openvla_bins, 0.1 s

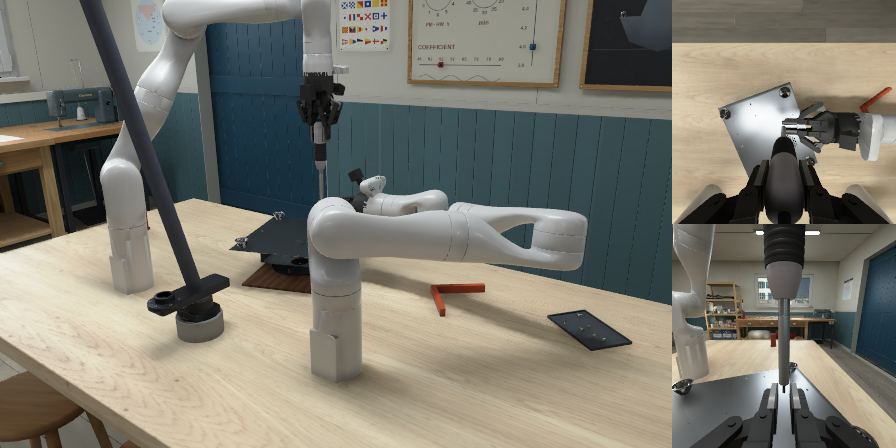R -20 -52 1476, -79 -9 61, 61 -27 75, 12. L -41 -236 1429, 2 95 31, 79 17 -58, 31. Camera 599, -2 -95 -31

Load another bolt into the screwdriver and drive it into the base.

130 128 126 128 128 128 36 130 126 127 128 128 128 64
